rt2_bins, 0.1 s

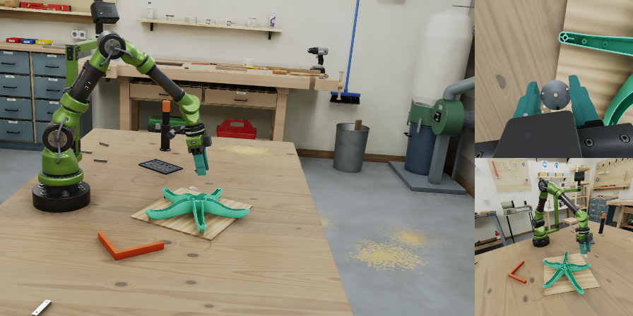R 424 143 91, 25 -2 -97, -10 -99 0, 39. Camera 527 -1404 626, 1 95 -30, 100 2 7

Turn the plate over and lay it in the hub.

0 128 118 131 128 132 148 175
